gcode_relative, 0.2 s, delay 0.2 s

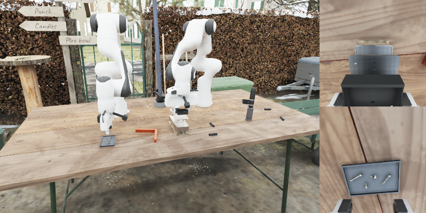R 476 -443 78, 0 0 -100, 97 -26 0, 53. L 475 -14 139, 0 0 -100, -9 -100 0, 61. Camera 1521 -467 575, -90 27 -34, 29 96 0

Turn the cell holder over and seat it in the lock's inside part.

T1 G91 G1 X-0.3 Y-0.2 Z0.6 A0.1 B-0.1 C-0.1 S46.6
T2 G91 G1 X0.0 Y0.0 Z0.0 A0.0 B0.0 C0.0 S58.3
